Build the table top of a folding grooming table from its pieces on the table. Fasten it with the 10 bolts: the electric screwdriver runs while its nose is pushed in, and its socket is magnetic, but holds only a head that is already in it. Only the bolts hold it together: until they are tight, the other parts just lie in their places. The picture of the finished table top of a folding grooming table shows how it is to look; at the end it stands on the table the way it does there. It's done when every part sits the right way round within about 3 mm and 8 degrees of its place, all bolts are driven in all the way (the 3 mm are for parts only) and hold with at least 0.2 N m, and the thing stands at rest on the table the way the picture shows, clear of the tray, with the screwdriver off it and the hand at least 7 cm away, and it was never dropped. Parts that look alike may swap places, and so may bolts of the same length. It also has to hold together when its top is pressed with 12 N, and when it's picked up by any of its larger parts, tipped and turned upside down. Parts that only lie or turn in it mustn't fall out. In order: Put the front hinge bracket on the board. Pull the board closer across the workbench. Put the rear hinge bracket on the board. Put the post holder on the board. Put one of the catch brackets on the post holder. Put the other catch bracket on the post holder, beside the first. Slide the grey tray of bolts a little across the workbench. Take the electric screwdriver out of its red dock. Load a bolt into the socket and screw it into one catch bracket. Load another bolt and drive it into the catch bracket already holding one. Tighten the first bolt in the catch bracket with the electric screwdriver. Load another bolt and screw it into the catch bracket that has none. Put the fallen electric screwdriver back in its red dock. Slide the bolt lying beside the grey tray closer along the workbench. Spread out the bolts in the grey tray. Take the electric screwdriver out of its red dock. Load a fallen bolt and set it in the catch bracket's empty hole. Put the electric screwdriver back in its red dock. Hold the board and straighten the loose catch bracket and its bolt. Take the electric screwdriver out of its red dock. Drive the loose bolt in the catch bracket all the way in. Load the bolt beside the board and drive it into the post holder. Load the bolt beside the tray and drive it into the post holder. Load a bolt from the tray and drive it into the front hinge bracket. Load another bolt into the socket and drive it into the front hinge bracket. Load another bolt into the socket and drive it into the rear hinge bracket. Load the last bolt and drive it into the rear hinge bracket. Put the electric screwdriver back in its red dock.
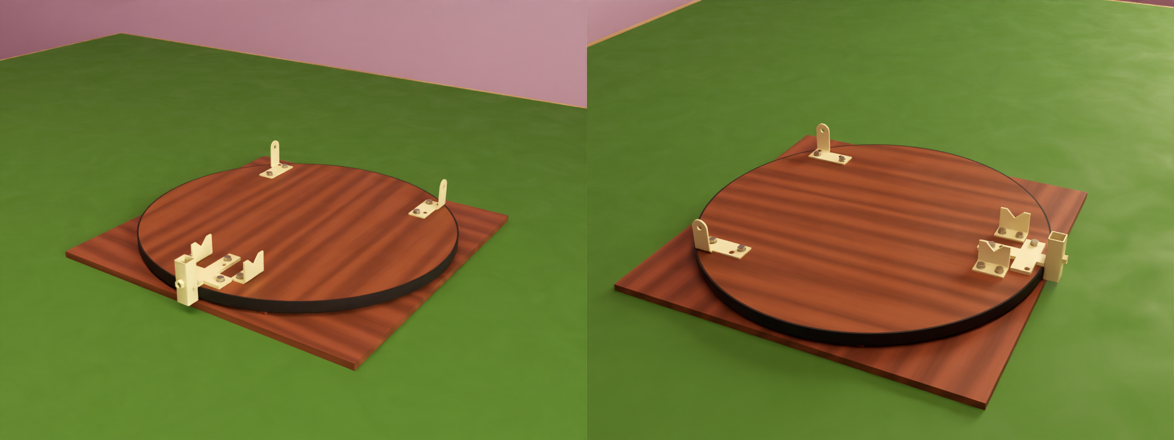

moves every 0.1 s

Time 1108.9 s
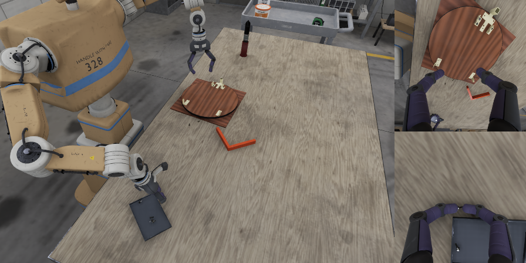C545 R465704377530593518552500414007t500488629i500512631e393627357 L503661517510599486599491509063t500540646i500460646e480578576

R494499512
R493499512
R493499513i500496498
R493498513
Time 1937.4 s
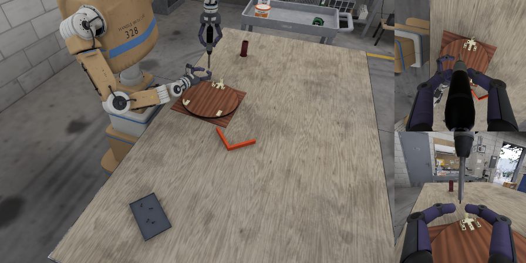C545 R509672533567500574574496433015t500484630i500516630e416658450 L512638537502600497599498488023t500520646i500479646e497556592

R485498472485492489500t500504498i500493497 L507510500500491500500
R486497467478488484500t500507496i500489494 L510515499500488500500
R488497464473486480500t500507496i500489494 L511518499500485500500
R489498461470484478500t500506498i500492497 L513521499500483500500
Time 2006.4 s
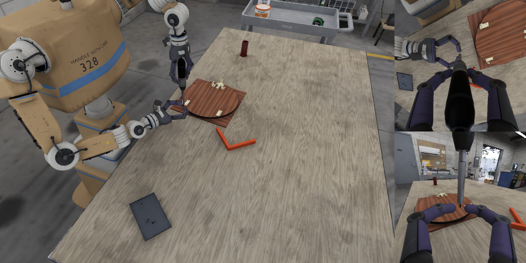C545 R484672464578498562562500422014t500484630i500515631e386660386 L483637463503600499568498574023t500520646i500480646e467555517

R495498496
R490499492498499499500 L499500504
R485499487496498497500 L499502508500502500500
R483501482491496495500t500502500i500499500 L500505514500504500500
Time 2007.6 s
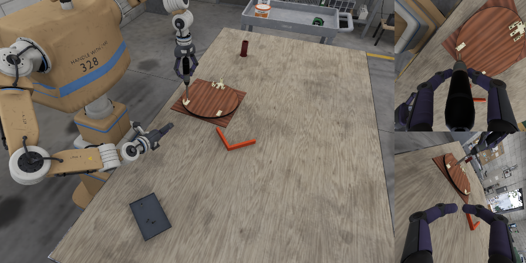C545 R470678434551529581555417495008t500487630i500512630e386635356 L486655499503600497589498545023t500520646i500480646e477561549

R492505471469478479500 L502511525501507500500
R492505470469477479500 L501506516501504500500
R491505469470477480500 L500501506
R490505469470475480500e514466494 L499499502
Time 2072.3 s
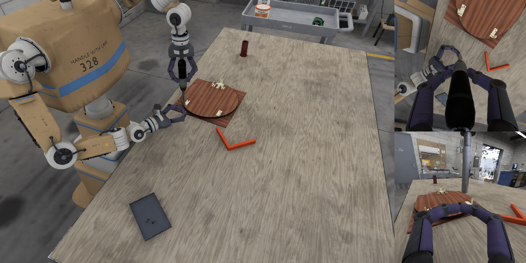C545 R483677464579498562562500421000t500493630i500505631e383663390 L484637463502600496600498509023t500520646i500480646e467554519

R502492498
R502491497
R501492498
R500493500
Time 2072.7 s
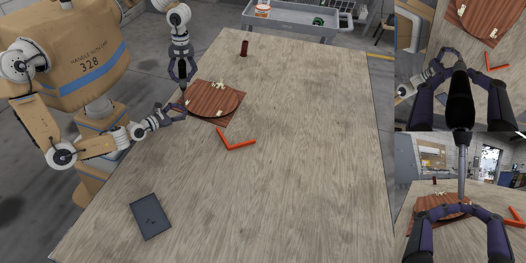C545 R484674463579498562562500421000t500493630i500505631e383662389 L484637463502600496600498509023t500520646i500480646e467554519

R500495501t500507497
R499496501
R499496501500504500500
R499498502500511500500i500485488
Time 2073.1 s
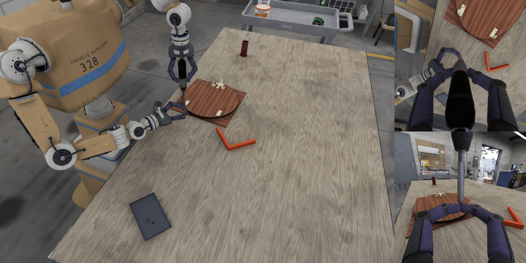C545 R485672463580498560560500420000t500494630i500505631e383662389 L484637463502600496600498509023t500520646i500480646e467554519

R499499503500516500500e488512523
R498499502500518500500
R498499500499509500500
R499499499499495500500
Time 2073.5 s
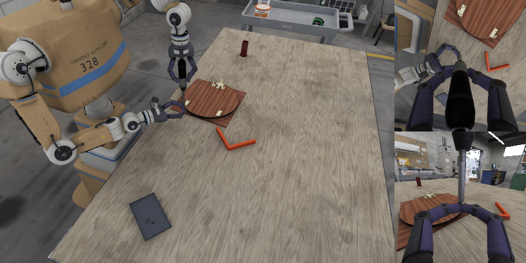C545 R484673463590499543543501410000t500494630i500505631e378666397 L484637463502600496600498509023t500520646i500480646e467554519

R501498498500486500500
R501499498501483500500
R500499499500482500500
R499499500500482500500
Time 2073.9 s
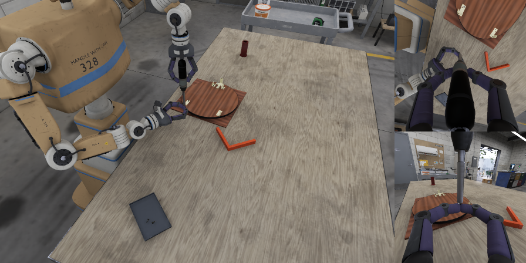C545 R485673463578498563563500422000t500494630i500505631e384661388 L484637463502600496600498509023t500520646i500480646e467554519

R499499501500482500500
R500499500500482500500
R500498499500491500500
R499498500500505500500
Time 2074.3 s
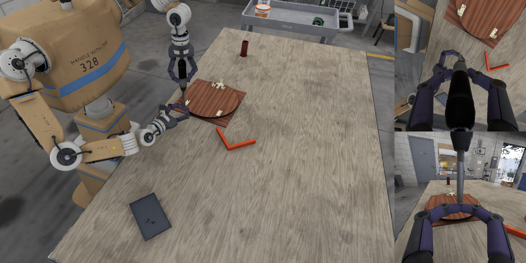C545 R485673463563498578578500437000t500494630i500505631e392656383 L484637463502600496600498509023t500520646i500480646e467554519

R498498501499510500500
hold
hold
hold
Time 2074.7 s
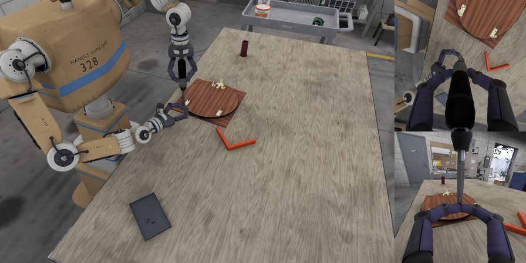C545 R485672463570499572572500430000t500494630i500505631e388658384 L483637463502600496600498509023t500520646i500480646e467554519

hold
R499499501
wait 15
R499499501
R500500501
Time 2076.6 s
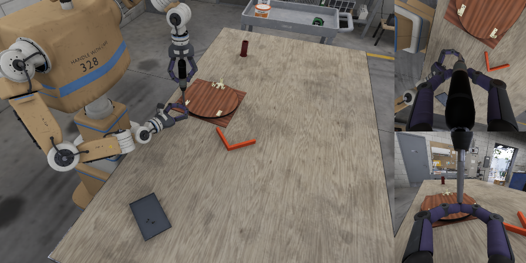C545 R485673463570499572572500430000t500494630i500505631e388658384 L484637463502600496600498509023t500520646i500480646e467554519

R499501501
R498502501500501500500
R497505502500504500500
R497506504500507500500
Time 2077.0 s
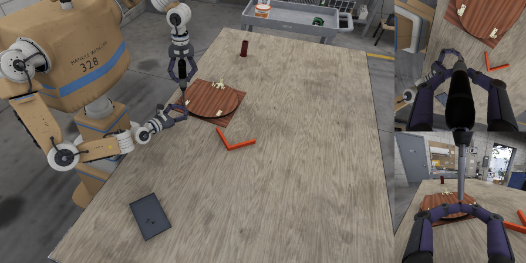C545 R485674463571499570570500429000t500494630i500505631e387660386 L484637463502600496600498509023t500520646i500480646e467554519

R496506504500508500500e491507510
R496506504500508500500
R497504503500506500500
hold
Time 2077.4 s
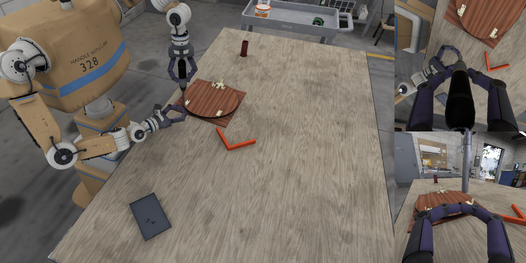C545 R484677464578499563563500422000t500494630i500505631e383663390 L484637463502600496600498509023t500520646i500480646e467554519

hold
hold
hold
hold
hold
hold
hold
hold
hold
hold
hold
hold
hold
hold
hold
hold
hold
hold
hold
hold
hold
hold
hold
hold
hold
hold
hold
hold
hold
hold
hold
Rt500506497
hold
hold
hold
hold
hold
hold
hold
hold
hold
hold
hold
hold
hold
hold
Li500535481
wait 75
Ri500485487
hold
hold
hold
hold
hold
hold
hold
hold
hold
hold
hold
hold
hold
hold
hold
hold
hold
hold
hold
hold
hold
hold
hold
R499498500
R500495499500501500500
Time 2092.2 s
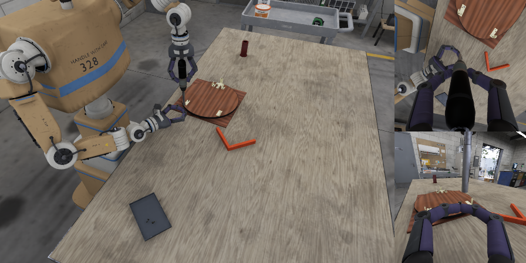C545 R483677464579499562562500421000t500494630i500505631e383663390 L484637463502600496600498509023t500520646i500480646e467554519

R501492498500502500500
R502490497500502500500
R502489497500502500500
R501491499
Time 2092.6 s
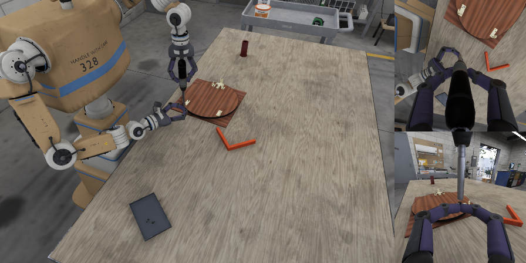C545 R485674463581499559559500419000t500494630i500505631e382663389 L484637463502600496600498509023t500520646i500480646e467554519

R499493501500501499500
R499495501
R499496501500499500500
R499497501500493500500 Lt500477490
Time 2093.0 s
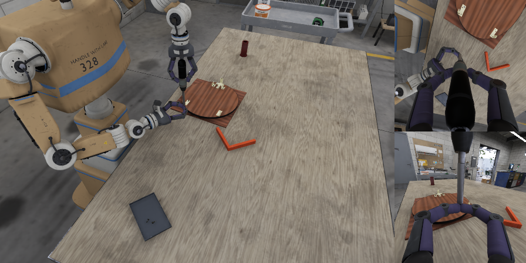C545 R485672463581499559559500419000t500494630i500505631e382662389 L484637463502600496600498509023t500520646i500480646e467554519

R500499501500489500500
R499499500500497500500
R498499500500510500500
R498499501500516500500
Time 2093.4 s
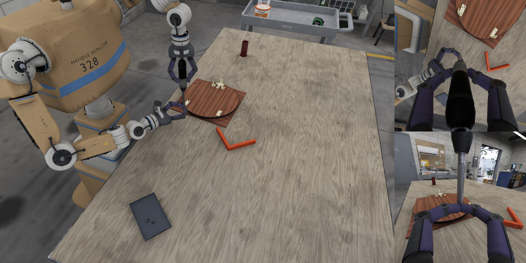C545 R485672463581498558558500419000t500494630i500505631e383662389 L484637463502600496600498509023t500520646i500480646e467554519

R498499501500515500500e488510520
R500499501500503500500
R501499500500492500500
R500499499500492500500
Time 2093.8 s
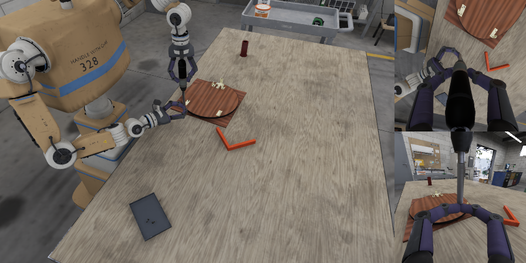C545 R485672463583499556556500417000t500494630i500505631e382663391 L484637463502600496600498509023t500520646i500480646e467554519

hold
hold
Rt500506495i500490494
R499499501t500505496
Rt500506496
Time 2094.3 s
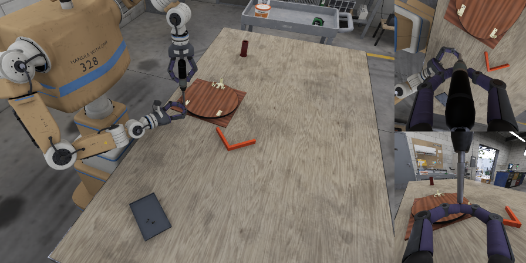C545 R485672463581499559559500419000t500494629i500504630e382662389 L484637463502600496600498509023t500520646i500480646e467554519

Ri500489493
Rt500507496
Ri500488492
Rt500507495
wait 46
Rt500505496i500491494
Rt500498499i500501498
Rt500491501i500509500
Rt500490502i500512501
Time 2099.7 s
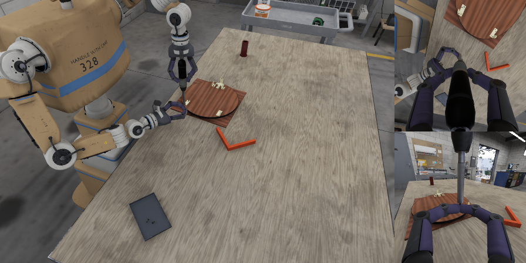C545 R485672463581499559559500419000t500492629i500506629e382662389 L484637463502600496600498509023t500520646i500480646e467554519

Rt500492501i500510502
hold
hold
hold
hold
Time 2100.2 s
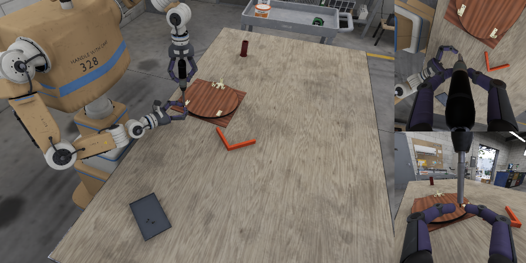C545 R485672463581499559559500419015t500484630i500515631e382662389 L484637463502600496600498509023t500520646i500480646e467554519

hold
hold
hold
hold
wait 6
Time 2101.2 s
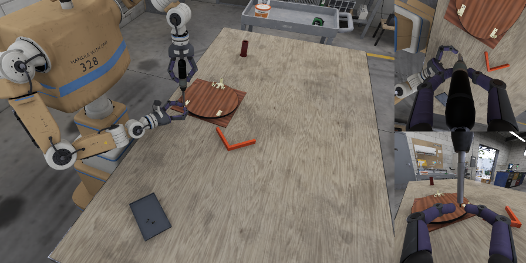C545 R485672463581499559559500419015t500484630i500515631e382662389 L484637463502600496600498509023t500520646i500480646e467554519

hold
hold
hold
hold
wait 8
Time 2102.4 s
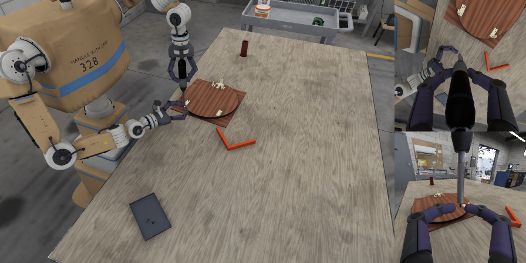C545 R485672463581499559559500419015t500484630i500515631e382662389 L484637463502600496600498509023t500520646i500480646e467554519

hold
hold
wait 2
R499499500
R496499498
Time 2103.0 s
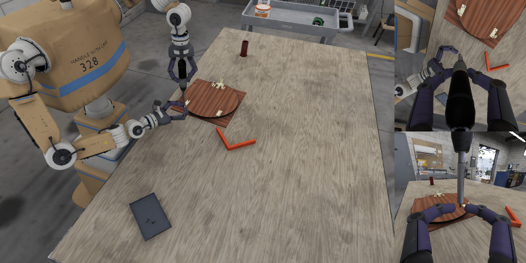C545 R485672463581499559559500419015t500484630i500515631e382662389 L484637463502600496600498509023t500520646i500480646e467554519

R491499494499499499500 L498498502
R486499488496498498500 L498501506500499500500
R483500481493496497500t500501500 L498504510500497500500
R484502475486493494500t500503499i500496498 L498510519501495500500
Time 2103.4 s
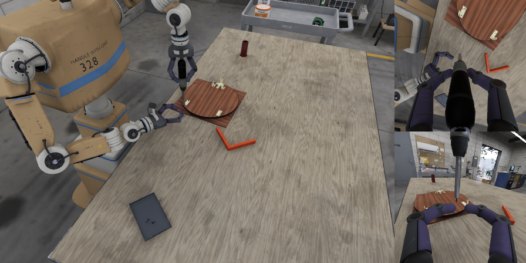C545 R479673457579500561561494421015t500484630i500515631e378661383 L483639465502600496599498511023t500520646i500480646e468554521

R487504471479489490500t500506497i500492496 L499514528501493500500
R490505466473485487500t500508496i500488494 L499519536500491500500e514507529
R492506462468482485500t500507497i500489495 L499522541500489500500
R494506461467480484500i500493497 L500522543500489500500
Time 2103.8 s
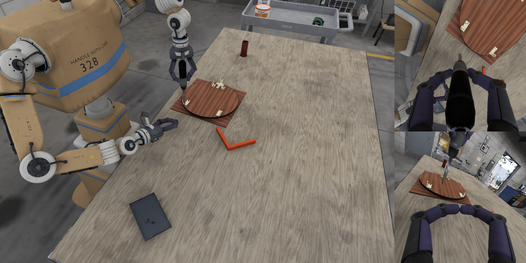C545 R475676443567513574570455444000t500491626i500505626e380649366 L483647479503600497597498524023t500520646i500480646e474558533

R495506459467479484500t500496504i500507505 L500521544500489500500t500476489
R496506458467479484500e521457476 L499519539501491501500
R496505457467477483500 L499516533501492501500
R495506459469477485500t500498501 L499509520500495500500
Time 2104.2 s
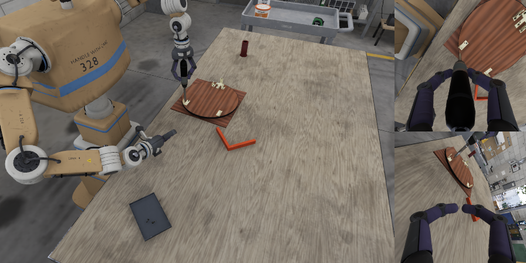C545 R473679425548536580563422497006t500488630i500511630e387631355 L483657496503600498593499538023t500520646i500480646e478563547

R494507459469476485500t500499500 L500504511
R495507457468474485500 L499500504501499500500
R495507456468473486500 L499498501
R495508457470474488500
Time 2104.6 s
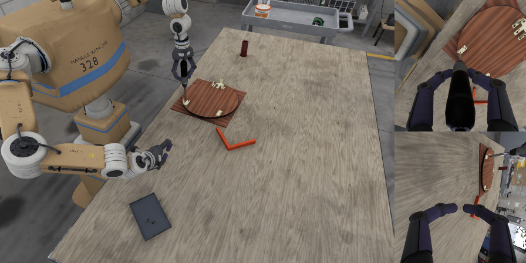C545 R471683406531562572534422553008t500487630i500512631e395616352 L483658499503600498592498540023t500520646i500480646e479564549

R495508458471473490500 L499498501
R495508456470471491500
R494508456471472493500
R493508453471472495500
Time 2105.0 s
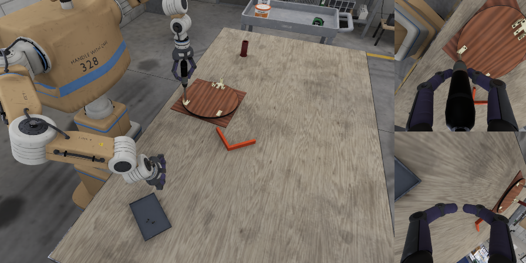C545 R468688386517584551494449586008t500487630i500512631e403604354 L483658499503600498592498540023t500520646i500480646e479564549

R492508452472472497500
R492508452474473499500e522482516
R493507454476474500500 Le499498499
R494506457479478502500e519501517
